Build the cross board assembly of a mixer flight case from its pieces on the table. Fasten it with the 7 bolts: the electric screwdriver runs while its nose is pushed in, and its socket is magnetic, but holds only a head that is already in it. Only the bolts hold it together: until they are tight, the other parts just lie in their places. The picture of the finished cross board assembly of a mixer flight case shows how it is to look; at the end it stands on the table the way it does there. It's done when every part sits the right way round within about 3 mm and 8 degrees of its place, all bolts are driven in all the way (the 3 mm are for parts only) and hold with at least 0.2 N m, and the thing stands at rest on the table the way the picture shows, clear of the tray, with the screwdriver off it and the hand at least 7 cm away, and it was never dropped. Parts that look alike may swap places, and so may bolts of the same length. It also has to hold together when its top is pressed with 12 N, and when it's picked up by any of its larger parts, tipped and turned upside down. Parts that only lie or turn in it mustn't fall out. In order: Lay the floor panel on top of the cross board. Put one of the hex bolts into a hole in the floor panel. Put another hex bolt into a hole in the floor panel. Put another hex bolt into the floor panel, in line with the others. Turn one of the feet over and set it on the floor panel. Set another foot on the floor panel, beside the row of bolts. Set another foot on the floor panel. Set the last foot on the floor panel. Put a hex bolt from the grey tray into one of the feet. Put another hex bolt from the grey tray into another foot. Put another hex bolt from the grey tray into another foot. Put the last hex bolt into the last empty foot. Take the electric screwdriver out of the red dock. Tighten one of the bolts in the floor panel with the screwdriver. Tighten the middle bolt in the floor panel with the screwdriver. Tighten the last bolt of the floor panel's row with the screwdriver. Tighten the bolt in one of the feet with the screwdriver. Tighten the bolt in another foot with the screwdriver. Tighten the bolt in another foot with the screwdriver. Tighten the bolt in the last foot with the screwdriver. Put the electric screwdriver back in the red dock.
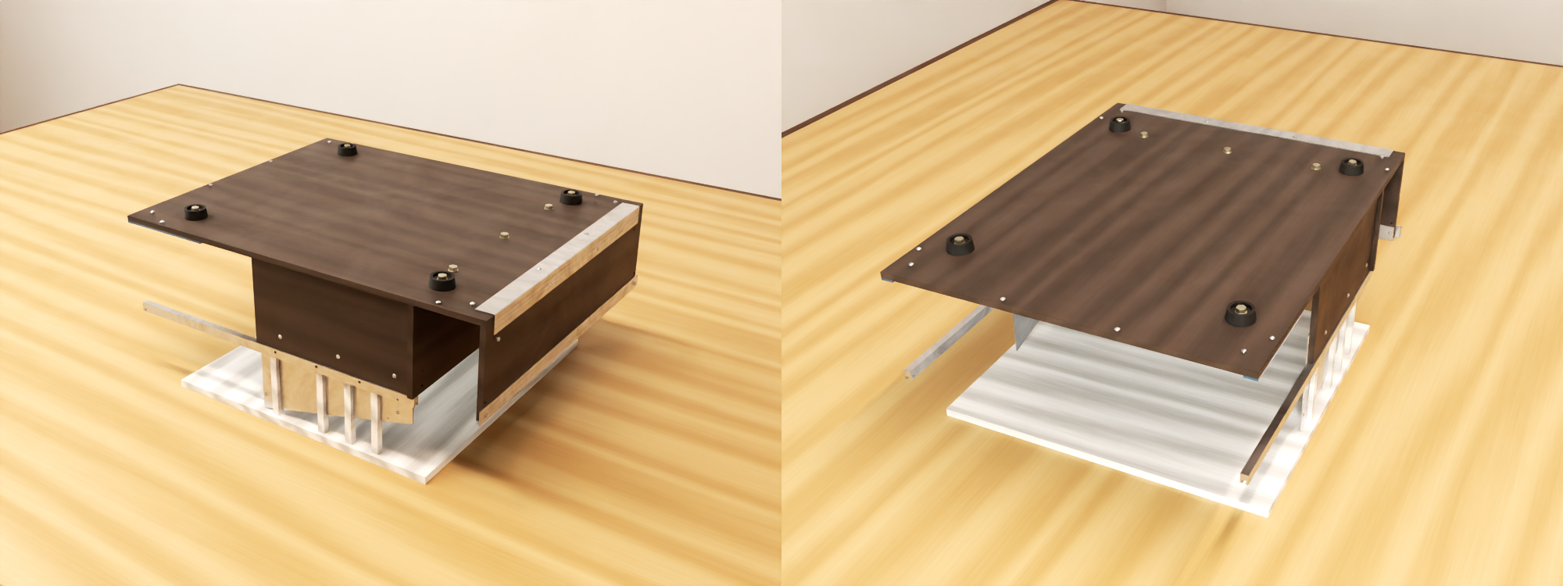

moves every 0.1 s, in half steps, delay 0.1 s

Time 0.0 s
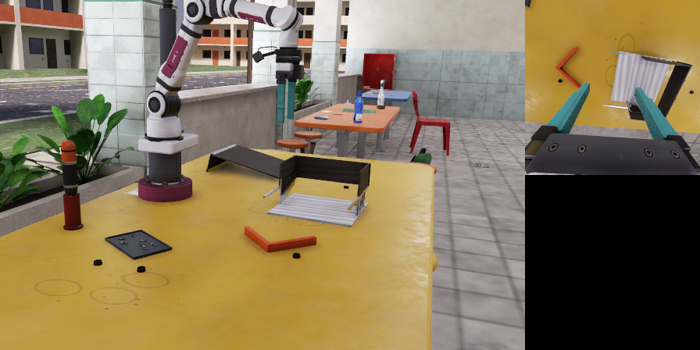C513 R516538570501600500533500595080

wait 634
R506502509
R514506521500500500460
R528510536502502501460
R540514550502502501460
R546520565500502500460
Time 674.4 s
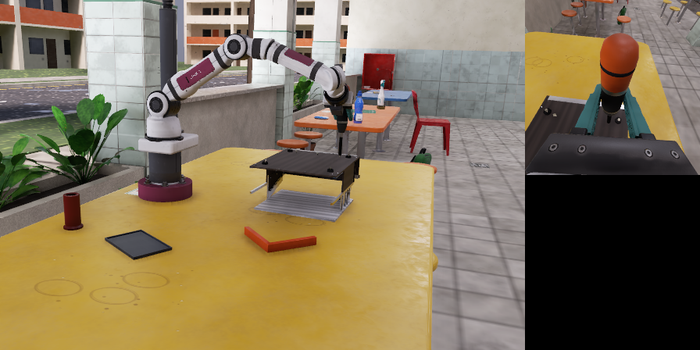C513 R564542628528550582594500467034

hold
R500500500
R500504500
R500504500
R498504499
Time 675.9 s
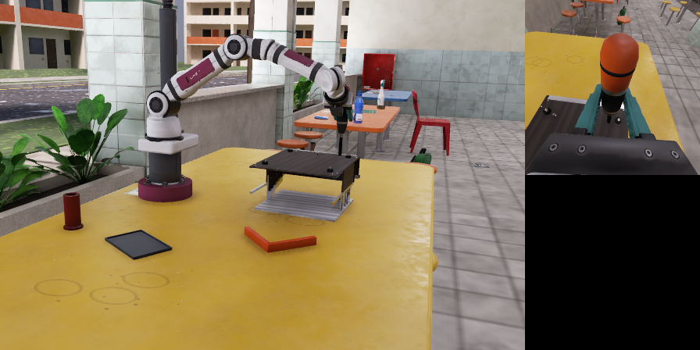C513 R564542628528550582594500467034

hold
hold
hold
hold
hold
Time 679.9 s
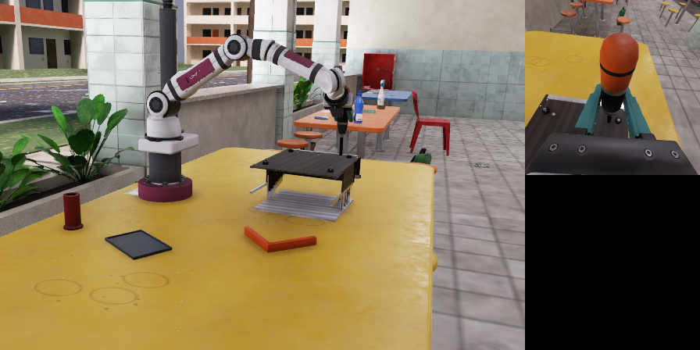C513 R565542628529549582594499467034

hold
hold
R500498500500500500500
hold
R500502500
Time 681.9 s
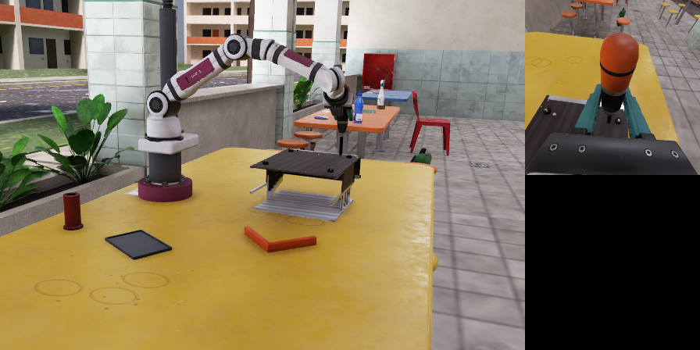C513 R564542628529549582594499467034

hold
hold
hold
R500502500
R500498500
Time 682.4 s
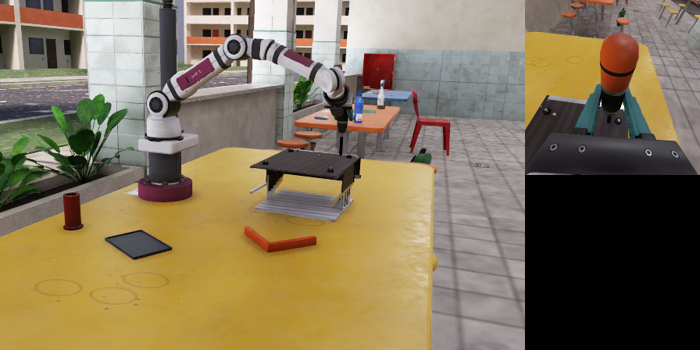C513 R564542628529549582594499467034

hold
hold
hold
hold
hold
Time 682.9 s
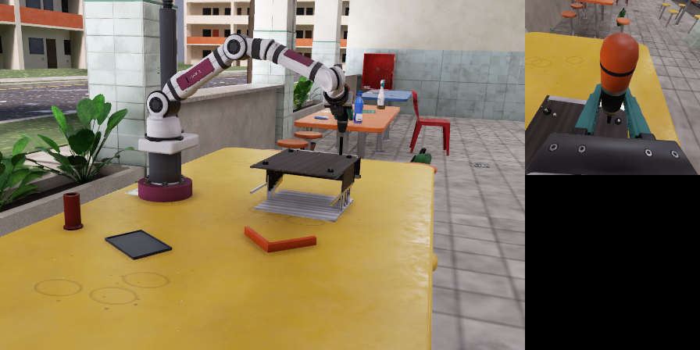C513 R565541628529549582594499467034

hold
hold
hold
hold
hold
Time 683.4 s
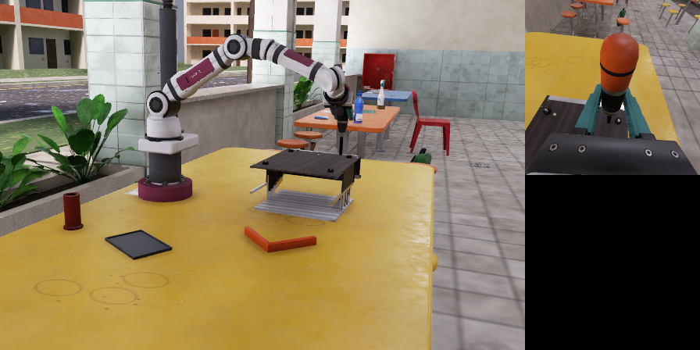C513 R564541628529549582594499467034

hold
hold
hold
hold
hold
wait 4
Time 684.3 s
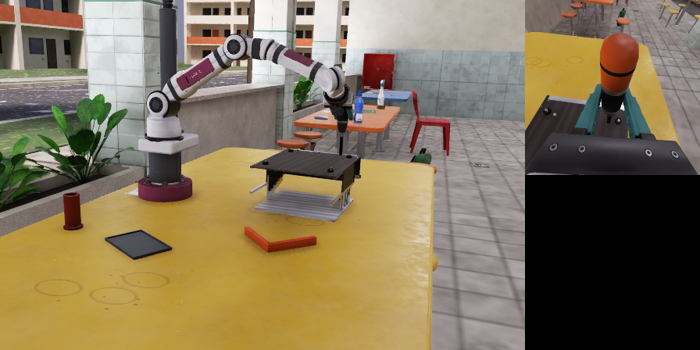C513 R564541628529549582594499467034

hold
hold
hold
hold
hold
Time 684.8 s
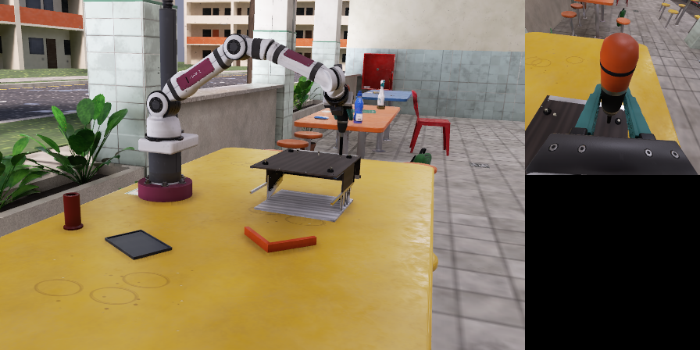C513 R565541628529549582594499467034

hold
hold
hold
hold
hold
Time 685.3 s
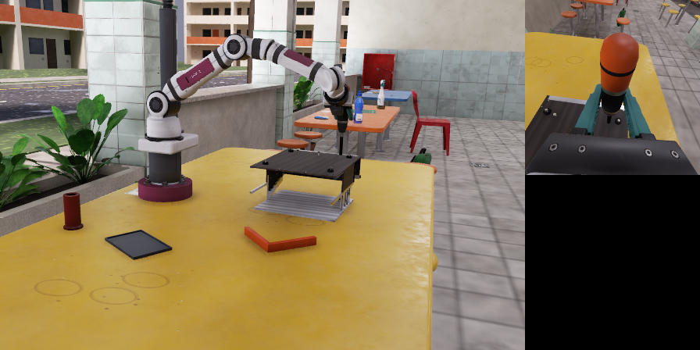C513 R565541628529549582594499467034

hold
hold
hold
hold
hold
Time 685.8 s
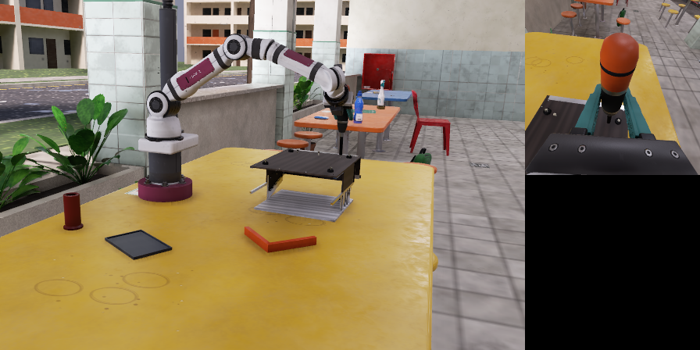C513 R565541628529549582594499467034

hold
hold
hold
hold
hold
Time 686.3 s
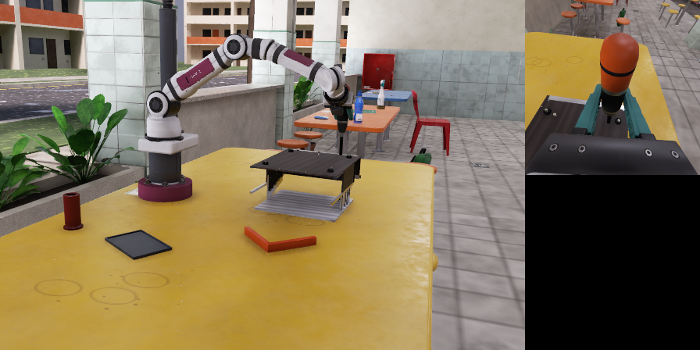C513 R565541628529549582594499467034

hold
hold
hold
hold
hold
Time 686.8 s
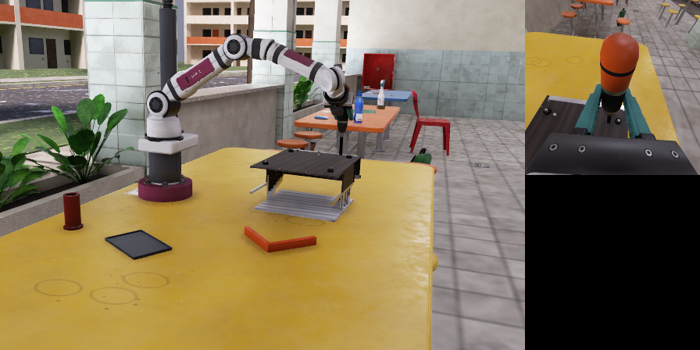C513 R565541628529549582594499467034

hold
hold
hold
hold
hold
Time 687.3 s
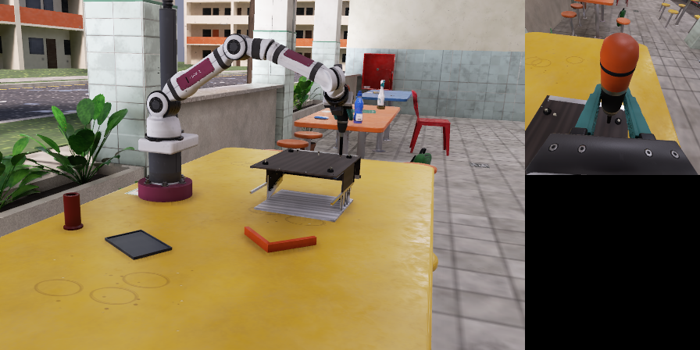C513 R565541628529549582594499467034

hold
hold
hold
hold
hold
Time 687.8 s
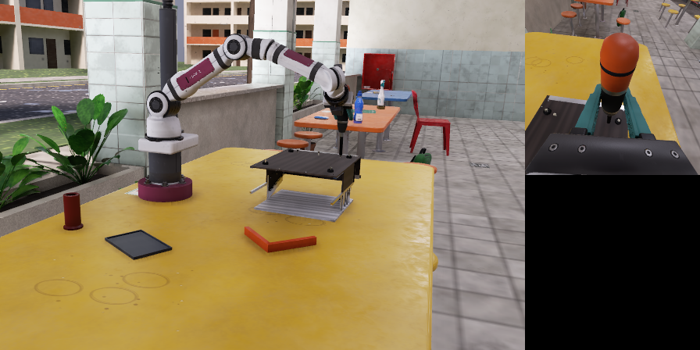C513 R565541628529549582594499467034

hold
hold
hold
hold
hold
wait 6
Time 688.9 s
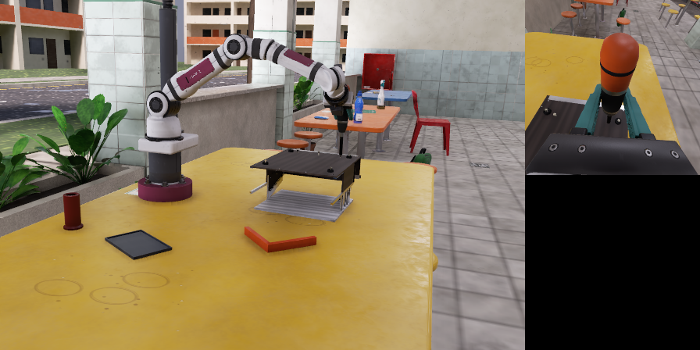C513 R565541628529549582594499467034

hold
hold
hold
hold
hold
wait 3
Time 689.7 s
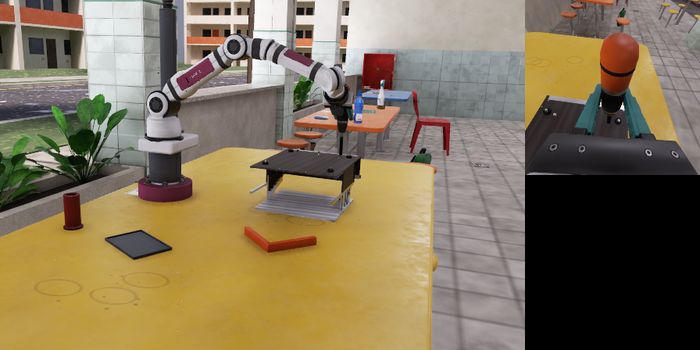C513 R565541628529549582594499467034

hold
hold
hold
hold
hold
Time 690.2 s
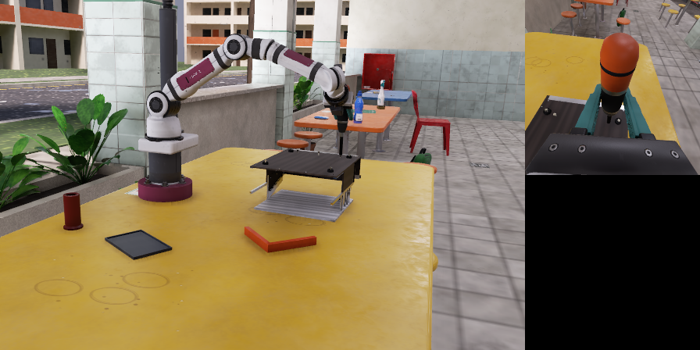C513 R565541628529549582594499467034

hold
hold
hold
hold
hold
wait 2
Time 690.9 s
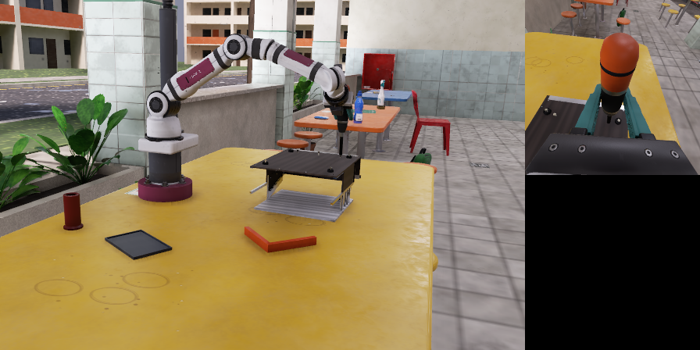C513 R565541628529549582594499467034

hold
hold
hold
hold
hold
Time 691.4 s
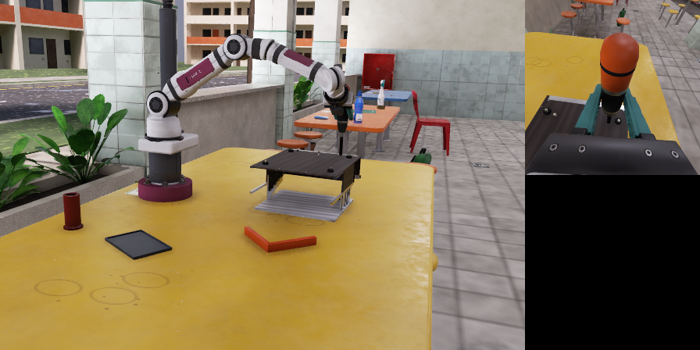C513 R565541628529549582594499467034

hold
hold
hold
hold
hold
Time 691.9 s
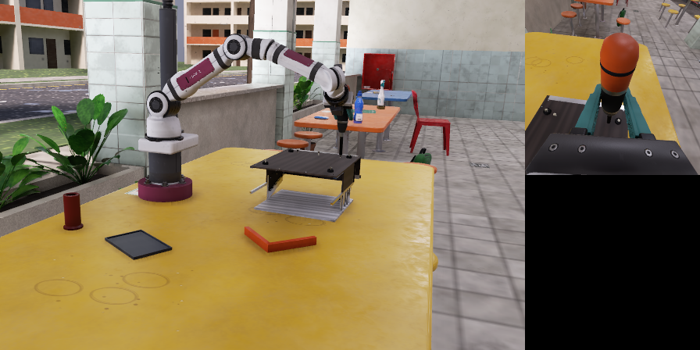C513 R565541628529549582594499467034

hold
hold
hold
hold
hold
hold
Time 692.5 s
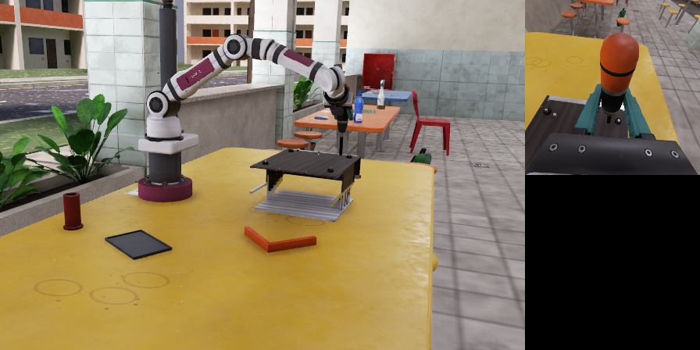C513 R564541628529549582594499467034

hold
hold
hold
hold
hold
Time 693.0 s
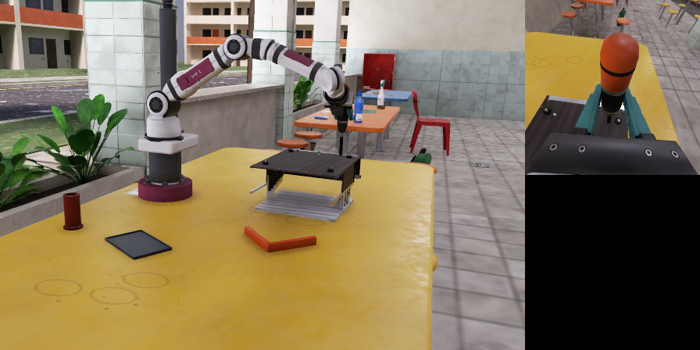C513 R564541628529549582594499467034

hold
hold
hold
hold
hold
hold
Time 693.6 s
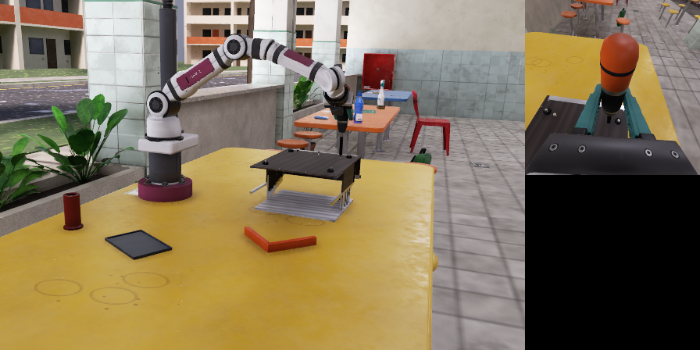C513 R564541628529549582594499467034

hold
hold
hold
hold
hold
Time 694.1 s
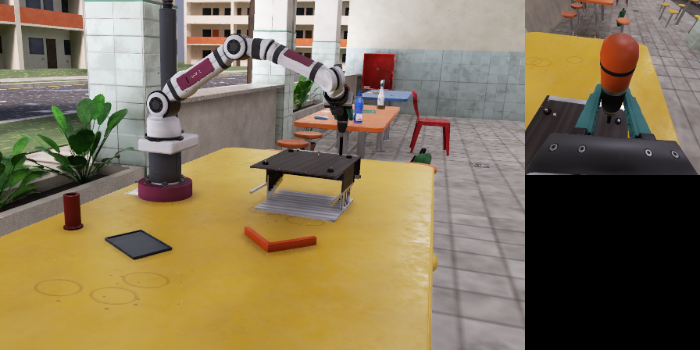C513 R564541628529549582594499467034

hold
hold
hold
hold
hold
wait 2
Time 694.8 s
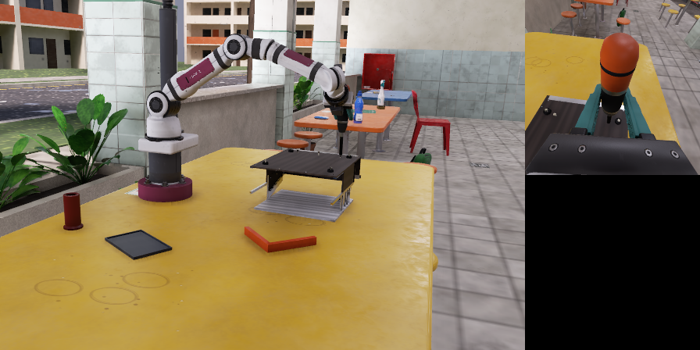C513 R564541628529549582594499467034

hold
hold
hold
hold
hold
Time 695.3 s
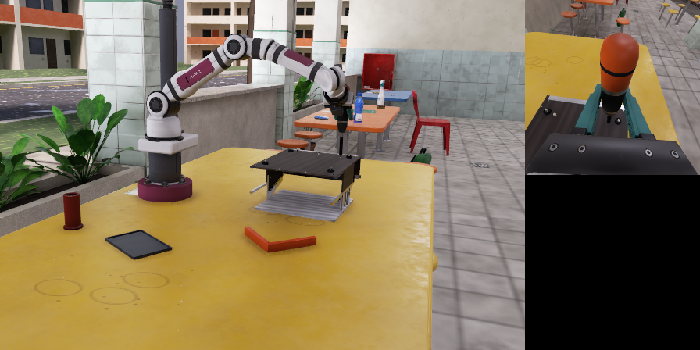C513 R564541628529549582594499467034

hold
hold
hold
hold
hold
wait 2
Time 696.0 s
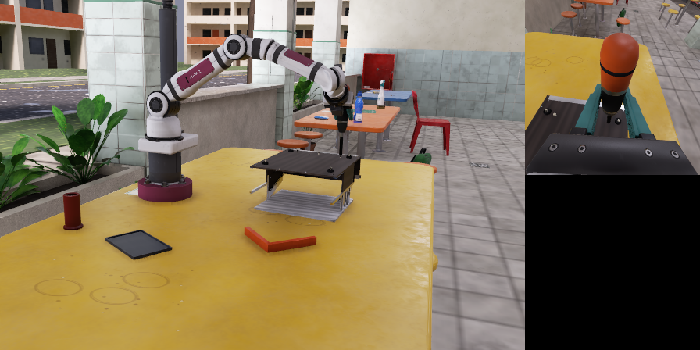C513 R564541628529549582594499467034

hold
hold
hold
hold
hold
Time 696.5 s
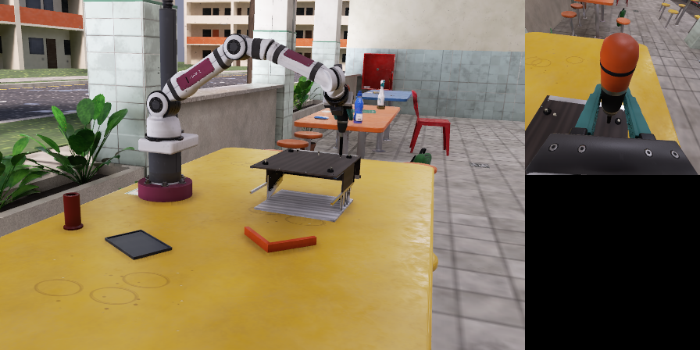C513 R564541628529549582594499467034

hold
hold
hold
hold
hold
hold
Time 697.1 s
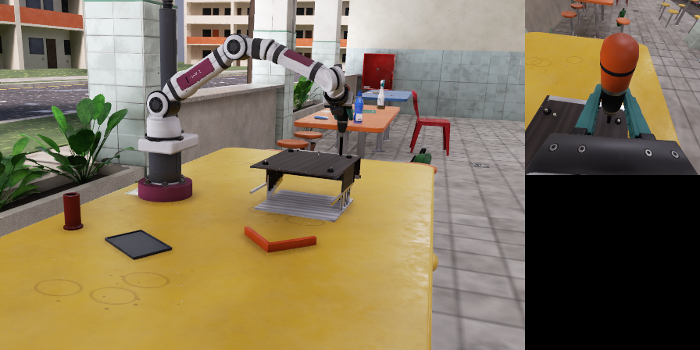C513 R564541628529549582594499467034

hold
hold
hold
hold
hold
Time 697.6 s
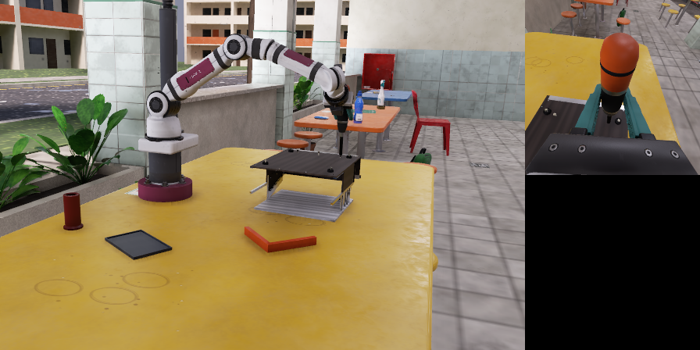C513 R564541628529549582594499467034

hold
hold
hold
hold
hold
hold
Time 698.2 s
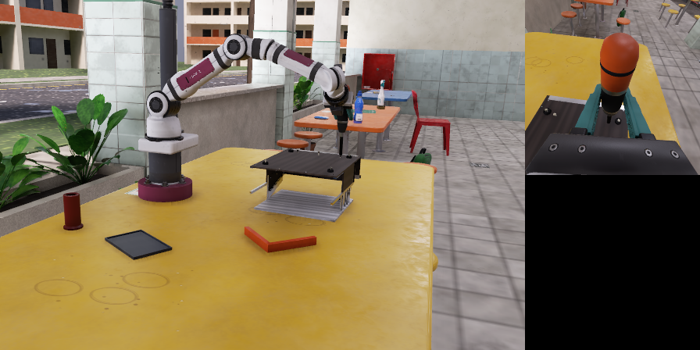C513 R564541628529549582594499467034

hold
hold
hold
hold
hold
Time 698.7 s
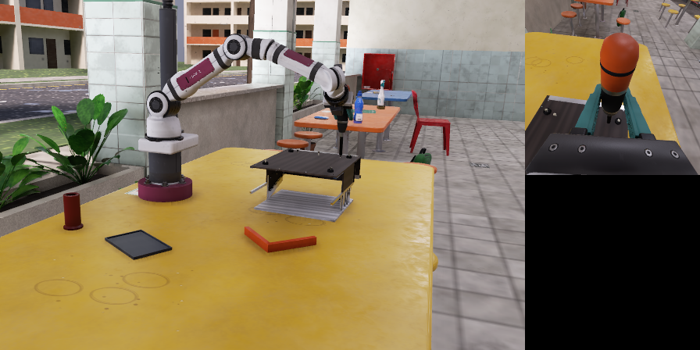C513 R564541628529549582594499467034

hold
hold
hold
hold
hold
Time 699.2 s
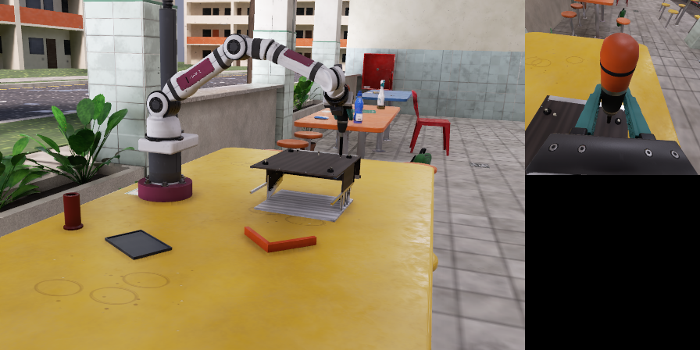C513 R564541628529549582594499467034

hold
hold
hold
hold
hold
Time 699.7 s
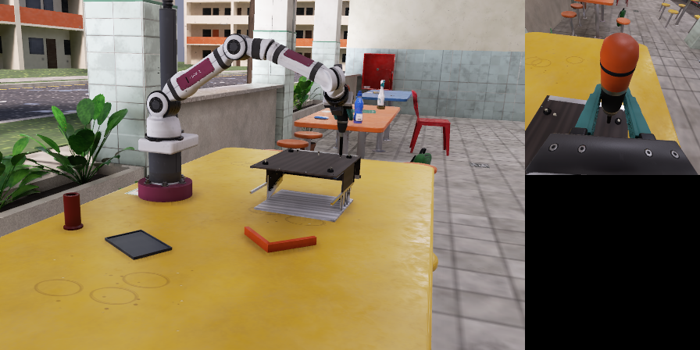C513 R564541628529549582594499467034

hold
hold
hold
hold
hold
hold
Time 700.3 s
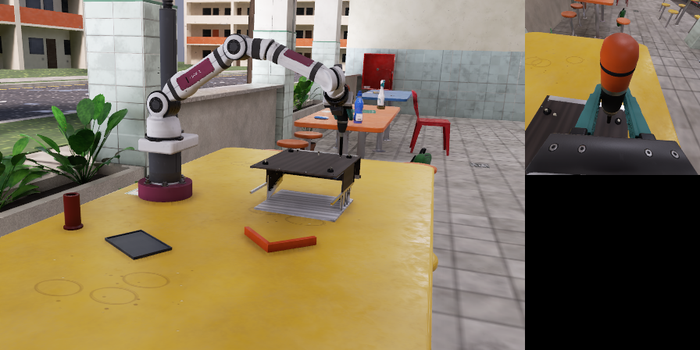C513 R564541628529549582594499467034

hold
hold
hold
hold
hold
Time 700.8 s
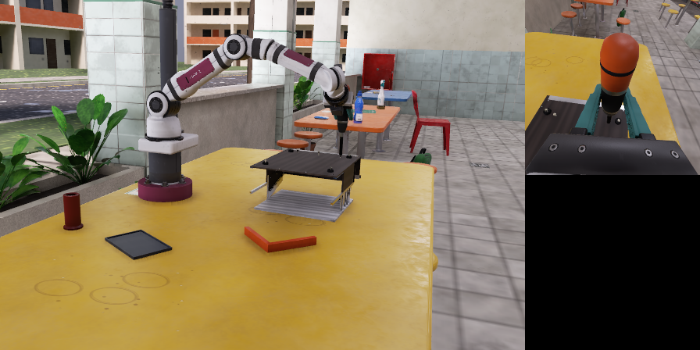C513 R564541628529549582594499467034

hold
hold
hold
hold
hold
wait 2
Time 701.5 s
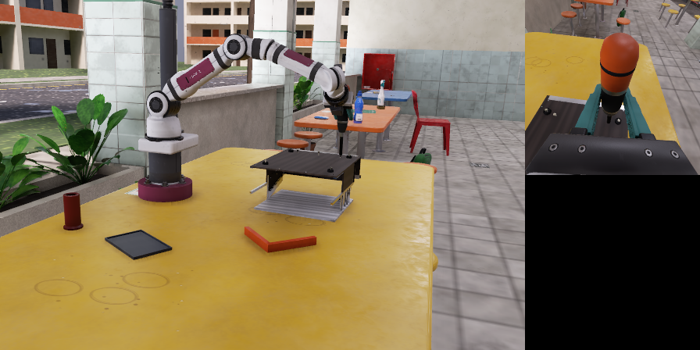C513 R564541628529549582594499467034

hold
hold
hold
hold
hold
